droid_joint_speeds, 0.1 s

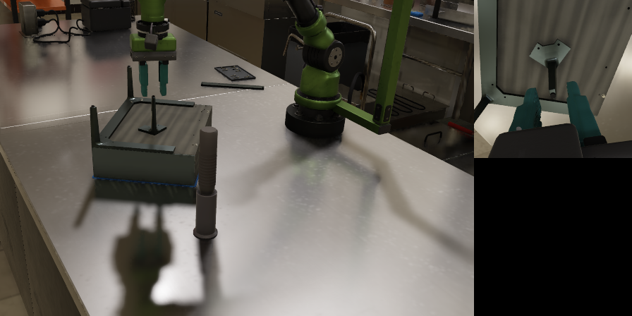R joints -8 35 -10 70 -21 90 77, 506 16 186, 0 0 -100, -97 26 0, 31. Camera 977 1098 604, -49 -75 -44, -85 52 5

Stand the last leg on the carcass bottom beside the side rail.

[0.00, 0.01, 0.01, 0.02, 0.01, -0.04, 0.02, 0.67]
